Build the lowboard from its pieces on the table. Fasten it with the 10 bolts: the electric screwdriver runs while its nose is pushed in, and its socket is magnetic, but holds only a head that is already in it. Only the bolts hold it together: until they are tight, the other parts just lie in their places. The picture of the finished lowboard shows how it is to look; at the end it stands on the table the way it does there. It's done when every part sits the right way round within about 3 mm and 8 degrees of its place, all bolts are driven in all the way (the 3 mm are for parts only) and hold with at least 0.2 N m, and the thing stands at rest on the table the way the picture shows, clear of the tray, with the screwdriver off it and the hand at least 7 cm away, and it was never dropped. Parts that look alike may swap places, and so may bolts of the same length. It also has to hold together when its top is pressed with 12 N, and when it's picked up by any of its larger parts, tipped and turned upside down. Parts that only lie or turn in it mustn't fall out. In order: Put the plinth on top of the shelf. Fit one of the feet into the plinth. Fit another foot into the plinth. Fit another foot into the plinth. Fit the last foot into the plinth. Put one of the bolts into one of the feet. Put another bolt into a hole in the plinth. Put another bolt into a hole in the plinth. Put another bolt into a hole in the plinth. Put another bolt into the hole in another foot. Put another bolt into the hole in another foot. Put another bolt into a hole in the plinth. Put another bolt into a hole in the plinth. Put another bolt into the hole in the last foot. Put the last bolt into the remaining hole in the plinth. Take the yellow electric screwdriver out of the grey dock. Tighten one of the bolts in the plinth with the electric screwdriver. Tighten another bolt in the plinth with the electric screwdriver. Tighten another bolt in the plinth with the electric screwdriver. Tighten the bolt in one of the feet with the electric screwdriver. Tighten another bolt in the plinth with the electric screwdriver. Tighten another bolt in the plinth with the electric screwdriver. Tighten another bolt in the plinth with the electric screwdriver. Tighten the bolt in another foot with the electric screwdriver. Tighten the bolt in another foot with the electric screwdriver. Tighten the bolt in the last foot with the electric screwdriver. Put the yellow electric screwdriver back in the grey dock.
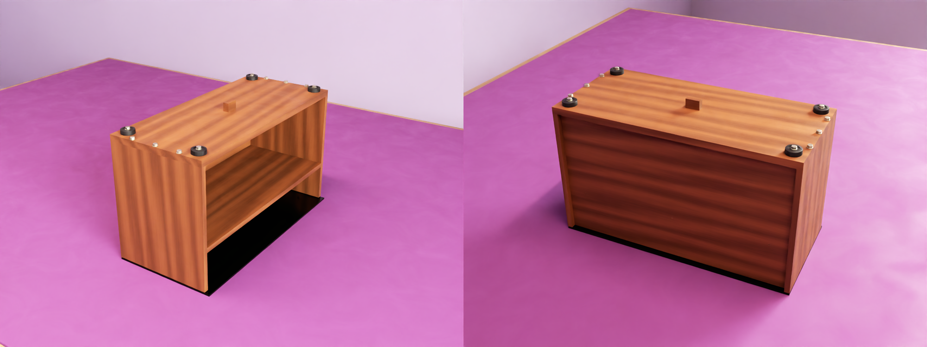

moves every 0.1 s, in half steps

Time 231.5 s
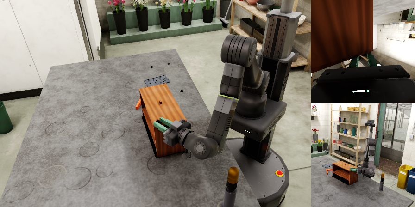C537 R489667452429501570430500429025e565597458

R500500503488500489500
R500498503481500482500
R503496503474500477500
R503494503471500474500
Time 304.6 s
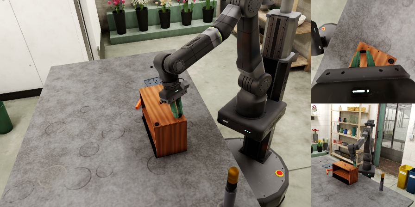C537 R511667459517597482428500430018e578569503

R504492502512502506500
R506488501526504510500
R506484501540504514500
R506482501549504519500
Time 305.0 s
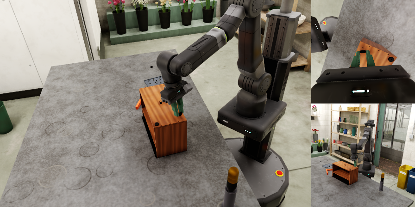C537 R512665459511599499427507432018e580569500

R507482499553506524500
R510484497552506530500
R510490497551506531500
R509498498549504532500
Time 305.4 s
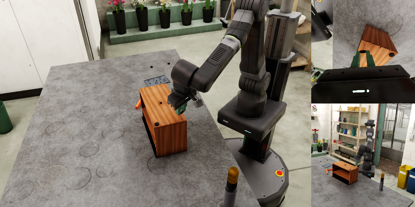C537 R514662458492593536421516441018e582571492

R506502498549502535500
R504504499547500539500
R504506499546500540500
R503506500543498540500
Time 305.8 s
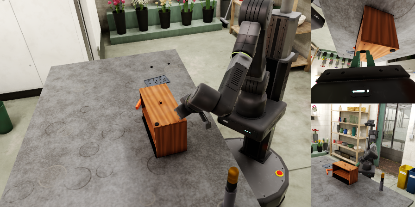C537 R514662458472574562417514446018e582575480

R500506500541494541500
R498508501538490541500
R498508501536488541500
R500508503526490533500
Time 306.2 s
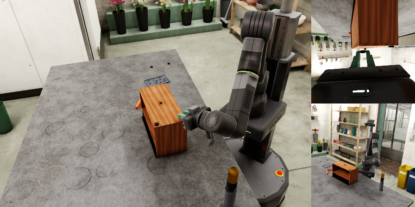C537 R514664457449537578417503444018e582582468

R501508502515494519500
R500506503506498508500
R500502503
hold
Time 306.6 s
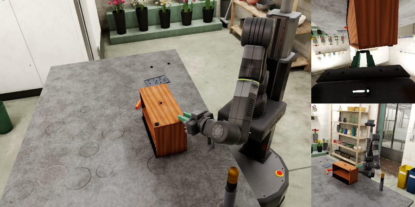C537 R514666457444526578419500442018e581585464

R501500502500500500500
R501500502
hold
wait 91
R500500503
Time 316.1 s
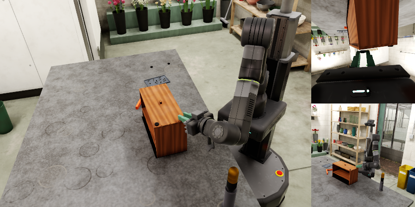C537 R514666457444526578419500442018e581585464

R500504503
R500508503
R500508503
R500504503500500500514
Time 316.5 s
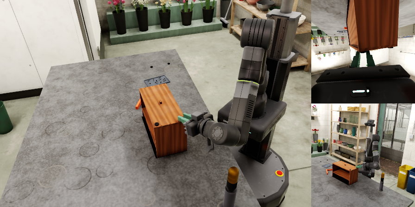C537 R514667457444526579419500442018e580586463

R500502503500500500510
hold
hold
hold
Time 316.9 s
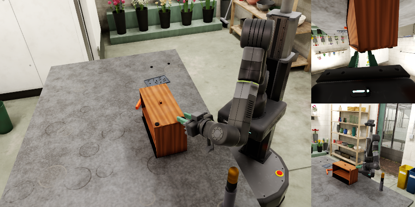C537 R514667457444526579419500442028e580586463

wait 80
R503498500
R506486498
R506476495
R508472494
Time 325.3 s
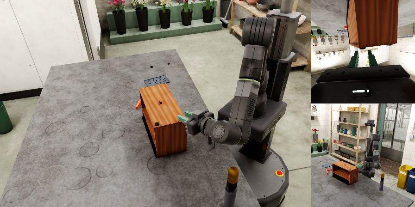C537 R515664456444526579419500442028e581585464

R506476498498502501500
R500480510496504501500
R497482528493508501500
R495478548487514503500
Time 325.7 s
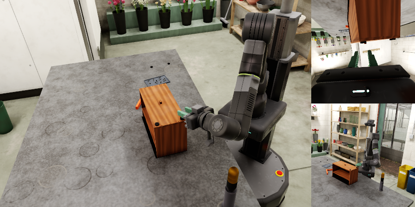C537 R515660460447529580416497446028e582582468

R495472566481522505500
R494468585478530508500
R496466596477534506500
R495470599475536507500
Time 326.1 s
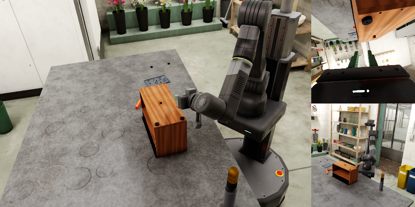C537 R513654478464541584407486467028e582575481

R497472601475538510500
R497474601476542512500
R497476601478544510500
R497482601478544510500
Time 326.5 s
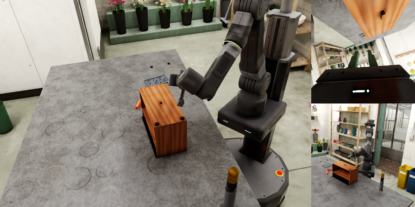C537 R512649496483552584403476496028e582570495

R498486599477546513500
R497486598479548515500
R496486596480550516500
R493486596480550516500
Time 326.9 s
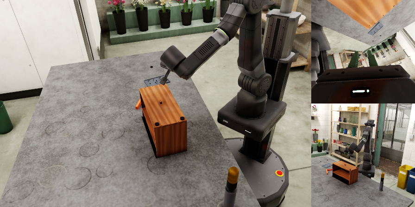C537 R511646518506565576411469534028e582567507

R490488596480550516500
R489490597483552517500
R487490598484552518500
R489492601485550520500
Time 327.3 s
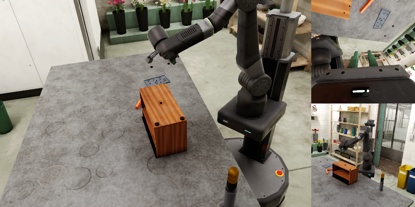C537 R508644541524578557439466572028e580567515

R489494601487550519500
R487496601487550519500
R481498600488548520500
R483498596490548519500
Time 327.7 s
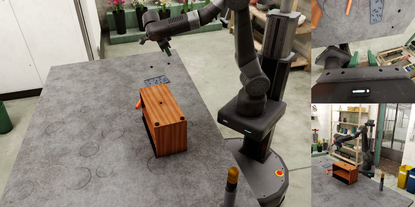C537 R505643563530587538474469591028e575568523

R486500594490546519500
R490500598491544520500
R491500600494544521500
R489500597494542521500
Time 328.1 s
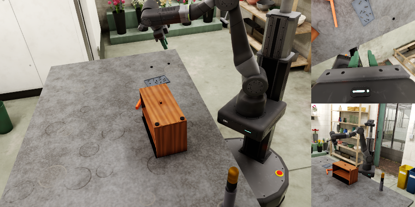C537 R502644584528594522511474596028e569571533

R484500595494540521500
R484500598494540521500
R483502599494538521500
R481504600494536521500
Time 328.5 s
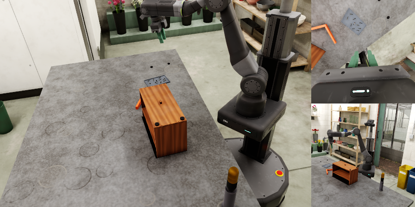C537 R498644606517598510541484590028e563575544

R481504600495534519500
R481508600495532519500
R482512595495530519500
R483512584497526518500
